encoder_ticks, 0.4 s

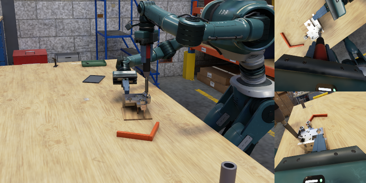R joints 52 15 -61 61 117 -57 99, 528 69 844, -6 93 -37, 100 6 0, 0. L joints 90 28 -78 99 -88 102 28, 445 89 990, -1 1 -100, -68 -74 0, 31. Torso joints 361. Base. Camera 585 1378 1267, -7 -95 -31, -100 7 1
2640,2222,1354,2741,3384,1402,3174,0,3066,2368,1158,3171,1045,3213,2369,31,361,0,0,2048

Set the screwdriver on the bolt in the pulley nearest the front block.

2641,2221,1351,2737,3381,1401,3175,0,3063,2375,1159,3176,1042,3207,2366,0,360,0,0,2048
